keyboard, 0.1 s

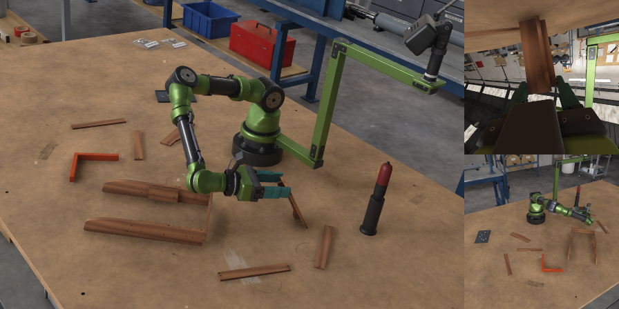R 222 806 1236, 97 8 22, -23 0 97, 59. Camera 1696, 6 51 86, 99 -11 0

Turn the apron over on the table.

> a7 f2 s2 k1 j4 x11
